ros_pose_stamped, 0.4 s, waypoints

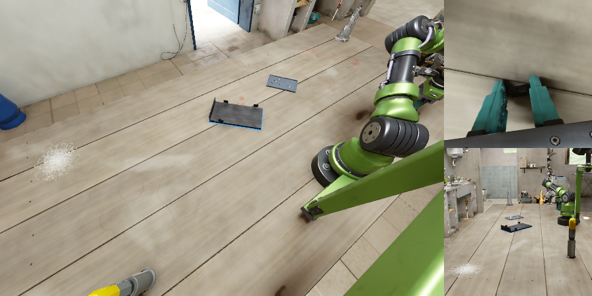R 22 -510 18, 1 0 -100, 38 -92 0, 31. Camera 37 463 531, 43 -28 -85, -55 -84 0
pose: {position: {x: 0.0215, y: -0.5101, z: 0.0175}, orientation: {x: 0.981, y: 0.195, z: 0.003, w: 0.001}}
gripper: {position: 0.0311}

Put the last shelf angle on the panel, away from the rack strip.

pose: {position: {x: 0.0213, y: -0.5099, z: 0.0146}, orientation: {x: 0.981, y: 0.194, z: 0.003, w: 0.002}}
gripper: {position: 0.0411}
